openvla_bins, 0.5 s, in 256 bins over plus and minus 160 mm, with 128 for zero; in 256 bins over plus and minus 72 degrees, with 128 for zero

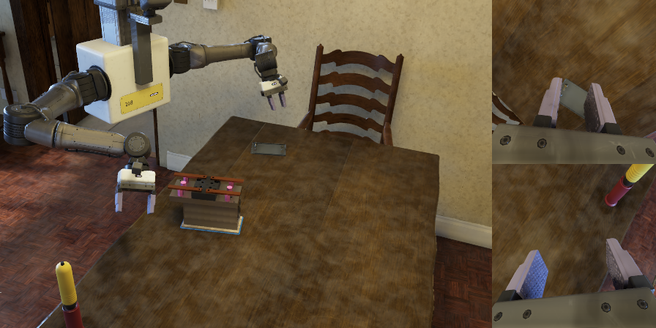R -304 122 1371, 0 98 -20, -92 -9 -39, 75. L 125 -226 1930, 28 93 24, -94 32 -14, 31. Base. Camera 1046, 4 -86 -51

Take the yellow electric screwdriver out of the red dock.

99 149 89 109 155 132 205 128 128 128 128 128 128 85 128 128 128
